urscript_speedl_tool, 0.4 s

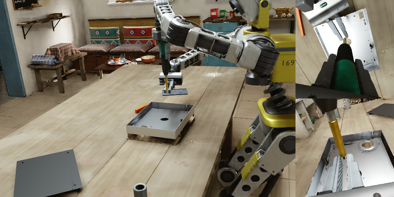R 56 495 1442, -24 28 -93, -97 0 25, 10. L 52 327 1429, 1 100 0, 57 0 -82, 31. Base. Camera 647, -3 34 94, 100 7 0

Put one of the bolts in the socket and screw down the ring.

speedl(in_tool([-0.006, 0.000, -0.018, 0.00, 0.00, 0.00]), a=5) # right
rq_move(233) # right
speedl(in_tool([-0.006, 0.004, -0.011, 0.00, 0.00, 0.00]), a=5) # left
rq_move(255) # left
set_base([0.000, 0.000, 0.000])
